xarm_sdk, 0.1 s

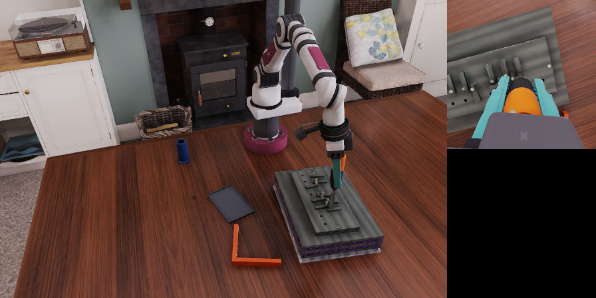R 493 21 966, 9 16 -98, 89 -45 1, 30. Camera 1127 -416 1604, -79 17 -59, 25 97 -5
arm.set_servo_cartesian([493.0, 20.6, 966.0, 179.6, -10.2, 63.0])
arm.set_gripper_position(317)

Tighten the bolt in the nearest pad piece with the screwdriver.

arm.set_servo_cartesian([492.5, 20.9, 966.6, 179.9, -10.1, 63.0])
arm.set_gripper_position(0)
